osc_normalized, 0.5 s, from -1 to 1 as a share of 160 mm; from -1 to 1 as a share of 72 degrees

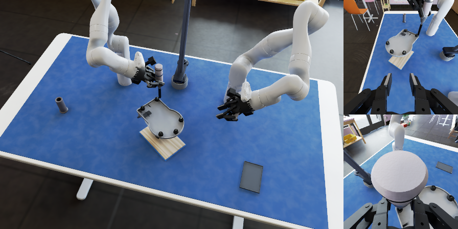R 305 -42 340, -39 67 -63, 87 50 0, 35. L 418 270 350, 0 -72 -70, -100 0 0, 39. Camera 1166 220 1309, -57 -13 -81, -24 97 2

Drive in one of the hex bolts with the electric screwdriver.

[0.004, -0.013, -0.034, 0.000, 0.000, 0.000, 1.00, 0.000, 0.000, 0.000, 0.000, 0.000, 0.000, 0.10]
